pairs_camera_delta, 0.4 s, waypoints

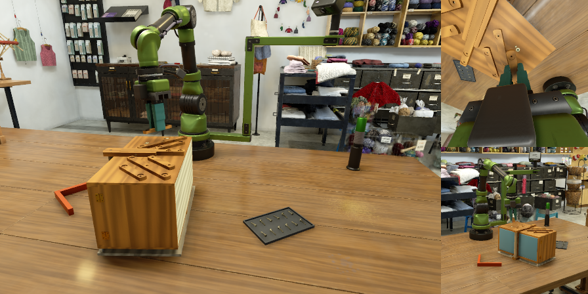R -174 -59 733, 7 96 28, -72 -15 68, 15. Camera 400, 1 -95 -33

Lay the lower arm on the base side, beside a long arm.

position x=-3 y=+17 z=+13 rotation rx=+2.7 ry=+1.8 rz=+5.0 grip=-15
